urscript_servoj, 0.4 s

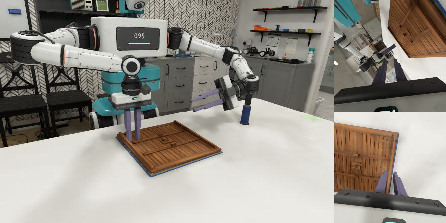R joints 87 40 -99 114 -97 80 74, 401 -141 75, 1 1 -100, 1 -100 -1, 22. L joints 69 51 -86 82 -22 66 -34, 460 86 181, -18 -95 -26, 47 15 -87, 25. Torso joints 333. Base. Camera 1107 -431 457, -80 49 -35, 51 86 3
servoj([1.5210, 0.6951, -1.7241, 1.9851, -1.6894, 1.4018, 1.2912]) # right
rq_move(212) # right
servoj([1.2077, 0.8869, -1.4951, 1.4318, -0.3922, 1.1512, -0.5890]) # left
rq_move(204) # left
set_torso([0.333])
set_base([0.000, 0.000, 0.0000])

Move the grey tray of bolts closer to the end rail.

servoj([1.5380, 0.7677, -1.6942, 2.0108, -1.6587, 1.4363, 1.2626]) # right
servoj([1.2087, 0.8867, -1.4964, 1.4326, -0.3932, 1.1502, -0.5878]) # left
set_torso([0.331])
